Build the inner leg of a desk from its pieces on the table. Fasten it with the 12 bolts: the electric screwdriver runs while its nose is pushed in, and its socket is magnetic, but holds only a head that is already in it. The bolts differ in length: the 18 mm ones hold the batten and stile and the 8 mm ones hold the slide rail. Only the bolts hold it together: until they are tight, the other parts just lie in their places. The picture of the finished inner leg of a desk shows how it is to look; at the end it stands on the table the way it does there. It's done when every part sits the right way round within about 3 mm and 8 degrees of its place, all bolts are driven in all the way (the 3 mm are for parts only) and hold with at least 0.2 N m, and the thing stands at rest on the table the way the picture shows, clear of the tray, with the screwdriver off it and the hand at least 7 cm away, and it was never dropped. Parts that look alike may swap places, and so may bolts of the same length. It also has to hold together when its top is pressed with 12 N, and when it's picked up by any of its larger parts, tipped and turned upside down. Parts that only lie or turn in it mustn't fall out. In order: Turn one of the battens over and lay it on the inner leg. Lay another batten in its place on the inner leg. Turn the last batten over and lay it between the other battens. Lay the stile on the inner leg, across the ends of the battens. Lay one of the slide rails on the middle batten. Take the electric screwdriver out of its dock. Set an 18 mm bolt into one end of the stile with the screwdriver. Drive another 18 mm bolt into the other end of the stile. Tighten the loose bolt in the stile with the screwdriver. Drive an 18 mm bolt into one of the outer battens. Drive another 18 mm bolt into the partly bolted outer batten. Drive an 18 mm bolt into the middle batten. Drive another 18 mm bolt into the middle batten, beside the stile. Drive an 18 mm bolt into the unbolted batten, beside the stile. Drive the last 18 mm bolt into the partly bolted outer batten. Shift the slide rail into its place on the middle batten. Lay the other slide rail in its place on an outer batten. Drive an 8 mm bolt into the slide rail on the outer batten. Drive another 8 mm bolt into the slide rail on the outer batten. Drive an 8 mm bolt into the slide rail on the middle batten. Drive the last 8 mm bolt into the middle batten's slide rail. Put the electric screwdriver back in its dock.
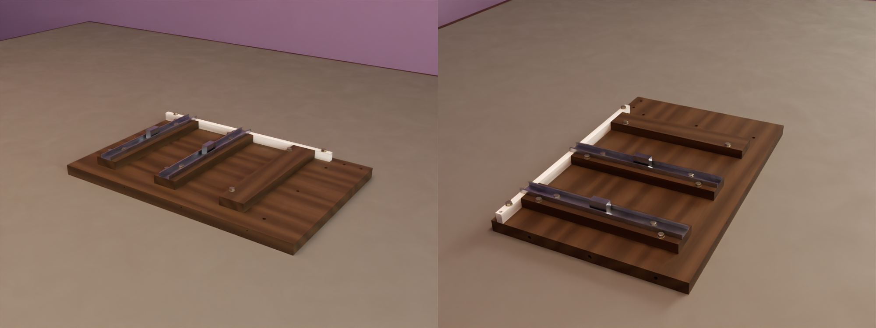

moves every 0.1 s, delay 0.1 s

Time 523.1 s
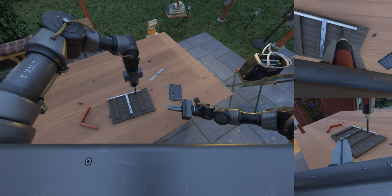C560 R532657318402509516517500599002e635601277 L480658360500600500594500535032e438555329 E500560

L483502494506500481500
L482505494506500481500
L483508494506500482500
L485507494506500484500
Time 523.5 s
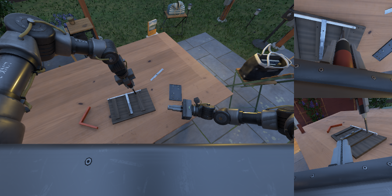C560 R532656318402509516516500599002e636601278 L474658358525596509590474534032e413556325 E500560

L491497496504500490500
R500501500 L497485498
R495502501 L501481500
R489505502 L502481499
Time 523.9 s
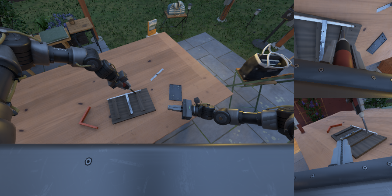C560 R532657318402509516517500599002e636601278 L469657355540591515585458532032e397559319 E500560

R476508503 L507477492499500502500
R464511505 L513472485498500505500
R456514506 L522474476497500508500
R455517507 L529480469496500511500e541473514
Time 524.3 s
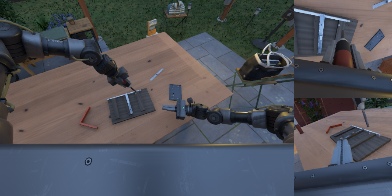C560 R522660319402509516516500599002e629606281 L472647352536592514586461532032e398551320 E500560

R456516507 L533482464495500512500
R461514508 L533482463495500513500
R471510506 L532482464495500513500
R481506503 L531481465495500513500
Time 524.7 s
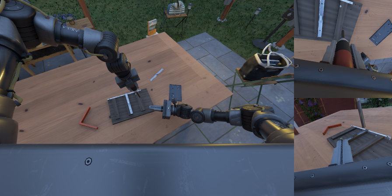C560 R503667322402509516516500599002e613616286 L484639338520598508591479535032e417541326 E500560

R491504501 L530482467495500512500e559479499
L528485470496500511500
L518495480497500507500
L507505492
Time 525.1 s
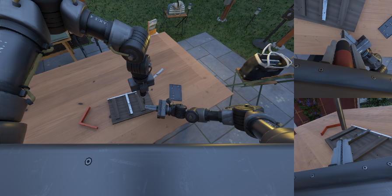C560 R498668323402509516517500599002e609618288 L497632325502600501593497535032e442532326 E500560

R499500500 L500506499
hold
hold
hold
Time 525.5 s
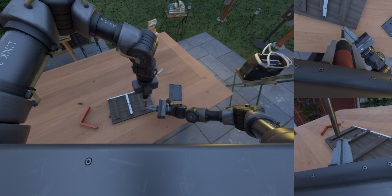C560 R498668323402509516517500599002e610618287 L499634323500600500593500536032e447534326 E500560

L501500499
hold
hold
hold
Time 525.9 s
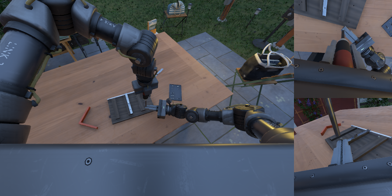C560 R498668323402509516517500599002e609618288 L499634323500600500593500535032e446534326 E500560

hold
hold
hold
hold
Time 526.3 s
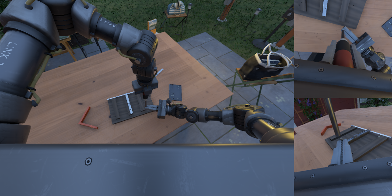C560 R498668323402509516517500599002e609618288 L499634323500600500593500535032e446534326 E500560

hold
hold
hold
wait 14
L499501501
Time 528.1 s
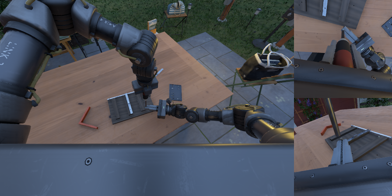C560 R498668323402509516517500599002e609618288 L499634323500600500593500535032e446534326 E500560

L499504503
L499506503
L499505502
L500505501
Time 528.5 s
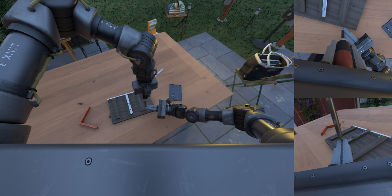C560 R498668323402509516517500599002e609618288 L499636324500600500593500536032e446535326 E500560

L500505500
L500505499
R499497500 L500506499
hold
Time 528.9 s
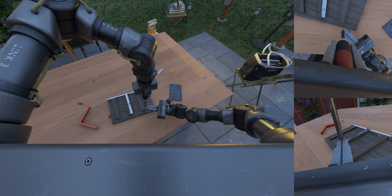C560 R498669323402510516517500599002e609618288 L499637324500600500593500535032e446537327 E500560

hold
hold
L499503499
hold
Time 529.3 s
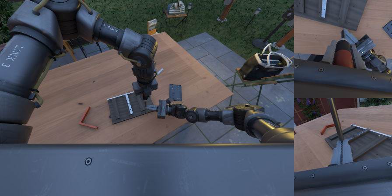C560 R498669323402510517517500599002e609618288 L499638324500600500593500536032e446537327 E500560

L499502499
L500498500
L500496500
L500497499
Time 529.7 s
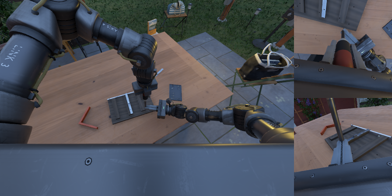C560 R498668323402510517517500599001e609618288 L499637324500600500593500536032e446537327 E500560

L500499499
hold
hold
hold
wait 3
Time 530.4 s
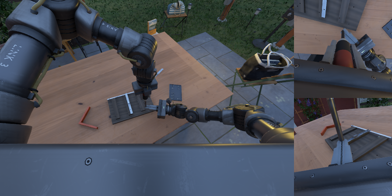C560 R498668323402509516517500599001e609618288 L499637324500600500593500535032e446537327 E500560

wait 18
R500500500500500500514
R500500500500500500512
hold
hold
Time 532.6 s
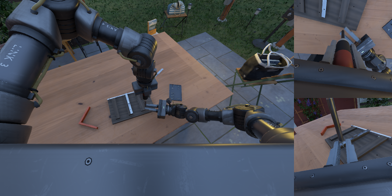C560 R498668323402509516517500599014e609618288 L499637324500600500593500535032e446537327 E500560

hold
R503500499
R506499498
R511498497 L500497500
R514498496 L500496500
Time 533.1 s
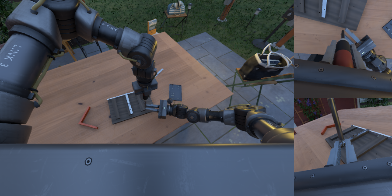C560 R500668323402509516517500599013e610618287 L499637324500600500593500535032e446537326 E500560

R513498497
R510499498499500500500
R507500502493500498500 L497501501
R506502506486501496500 L494504504
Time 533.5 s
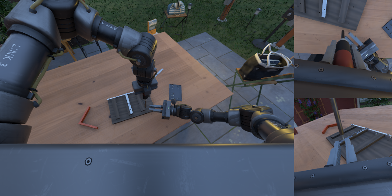C560 R505668322402510516517502599013e614616286 L499636324500600500594500535032e446536327 E500560

R508503510480503494500 L488510507500501500500
R511504511474505492500 L483516510
R514505512470507491500 L484521510
R515505514468509490500e509481511 L488524507e495515502
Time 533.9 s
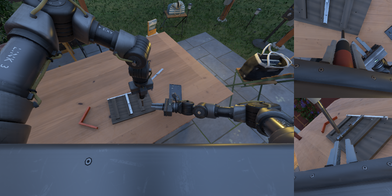C560 R509669326405525516524532592013e618611288 L493642327500600500594500535032e442539327 E500560

R516505514467511489500 L494520504
R517505514468513489500 L498512500
R517505513468515489500 L499505499
R516505514469517489500
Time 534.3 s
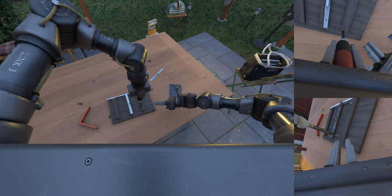C560 R516671332413547514545565561013e621604292 L491650328500600500594500535032e440545328 E500560

R516505514471519488500
R516505514472520488500
R516504515472522488500
R516504514474523488500
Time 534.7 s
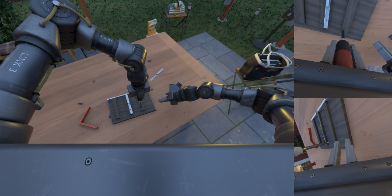C560 R523674338427567512569571514013e621599297 L491650329500600500594500535032e440545328 E500560

R517504513476524488500e489487517
R517504513477526487500
R517504513479527487500
R517503514480528487500
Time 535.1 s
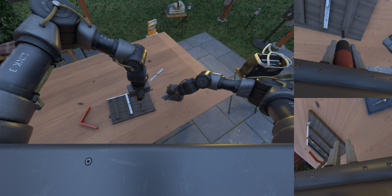C560 R531676344445583509576554463013e616594304 L491650329500600500594500535032e440545328 E500560

R517503513482529487500
R517503513484530486500
R518503513485531485500
R517502514487531485500
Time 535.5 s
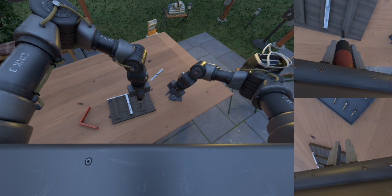C560 R538677350467594506558525422013e608591310 L491650329500600500594500535032e440545328 E500560

R517502513490532485500
R517503513492532485500
R516507511494530486500
R514512509495526487500
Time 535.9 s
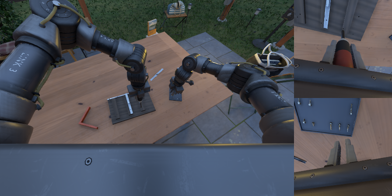C560 R546678356490599502518504402013e597589316 L491650329500600500594500535032e440545328 E500560

R509515505497516492500
R504515502
R501510499500501499500
hold
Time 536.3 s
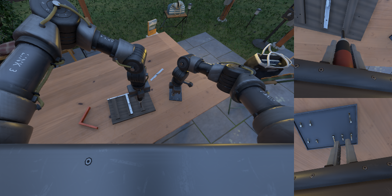C560 R550684358500600499498499400013e588591318 L491650328500600500594500535032e441545328 E500560

hold
R500500500
hold
hold
hold
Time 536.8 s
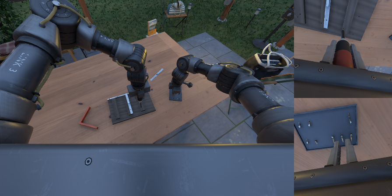C560 R549684358500600499499499400013e587592318 L491650328500600500594500535032e440545328 E500560

hold
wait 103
R500501500501500500495 L500500500
R499505500501501500500 L500502502
R499509500 L500504503
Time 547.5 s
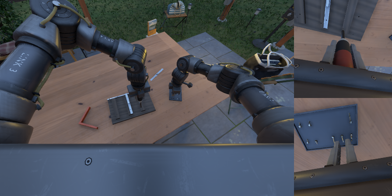C560 R549685358500600500498500400008e587592318 L491650329500600500594500535032e440546328 E500560

R499512500500501500500 L500505501
R500512500 L500505500
R499509500 L500504500
R499505500 L500503500
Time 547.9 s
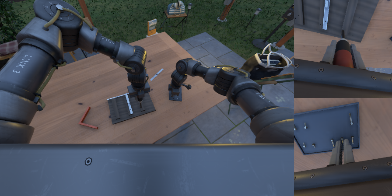C560 R549690358500600500497500400006e585594317 L491653329500600500594500535032e441547328 E500560

L500503500
L500502500
L500501500
hold
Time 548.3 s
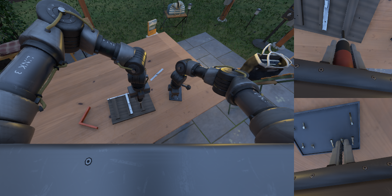C560 R549691359500600500497500400006e584595317 L491654330500600500594500535032e441549328 E500560

R501500500500500500497
hold
hold
hold
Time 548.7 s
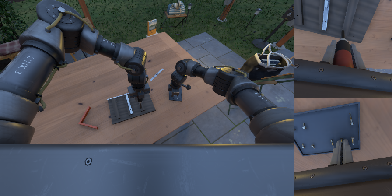C560 R549690359500600500497500400002e584595317 L491654329500600500594500535032e441549328 E500560

hold
R500500500500500500497
hold
hold
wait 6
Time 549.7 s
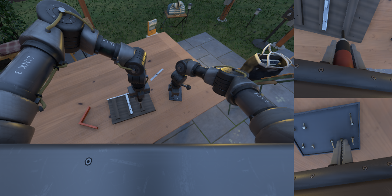C560 R549690359500600500497500400002e584595317 L491654329500600500594500535032e441549328 E500560

hold
hold
hold
hold
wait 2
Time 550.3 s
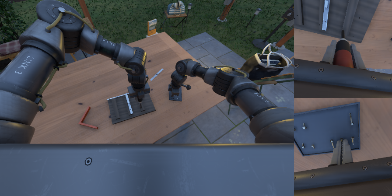C560 R549690359500600500497500400002e584595317 L491654329500600500594500535032e441549328 E500560

hold
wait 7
R500499499
R499494499 L500501500
R499488499500499500500 L500503499
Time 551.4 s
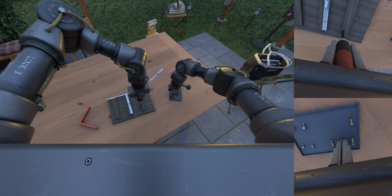C560 R549690358500600500497500400002e584595317 L491654329500600500594500535032e441549328 E500560

R497480496501492504500 L500504499
R495476492502484508500e530487498 L500504499
R495480489503478511500 L501503499
R494487488504475512500
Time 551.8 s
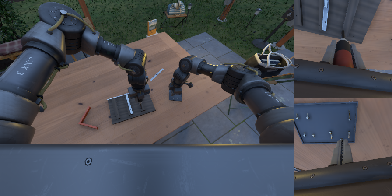C560 R547682357492600502513503401002e592591317 L491656329500600500594500535032e441550328 E500560

R494492487506474512500 L500503500
R494493488508473513500
R494494488509474513500 L500503500
R494494488510474512500
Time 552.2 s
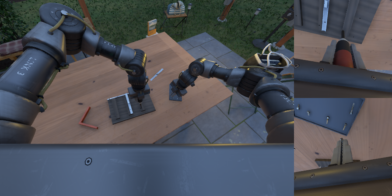C560 R545678351473596505548518414002e606590312 L491656329500600500594500535032e441550328 E500560

R495493488511475512500 L500503500
R495493488512476511500
R495493488514476511500 L500504500
R494494487515476511500
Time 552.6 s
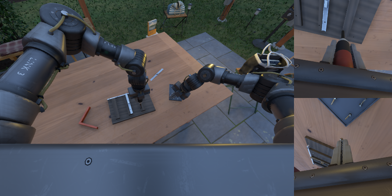C560 R542675346455589507571540442002e617590305 L491656330500600500594500535032e441551328 E500560

R495493488516477511500
R495492488518478511500
R495491488519479511500
R494491488519480511500e515500485
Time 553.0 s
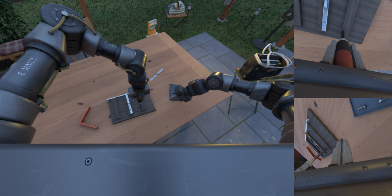C560 R540672340439578510576562481002e625591298 L491657330500600500594500535032e441551328 E500560

R494491488520481510500
R495492488521481510500 L500503500
R495492488522482510500
R496491488523484510500
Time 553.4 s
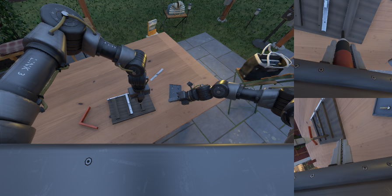C560 R538668335424564512565573523002e631592291 L491657330500600500594500535032e441551328 E500560

R495491487524485509500 L500503500
R495492487525486509500
R495492487525487509500 L500504499
R496492488526488509500
